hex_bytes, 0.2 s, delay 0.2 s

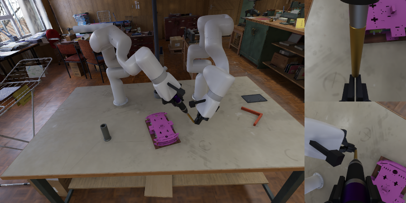R 87 432 645, 51 86 8, -69 46 -56, 31. L 207 584 662, -46 89 -9, -19 0 98, 2. Camera 724, -4 55 83, 100 8 0

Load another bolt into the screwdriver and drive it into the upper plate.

7FC8027EB8077FF810FFF8028047EE800800800DA9
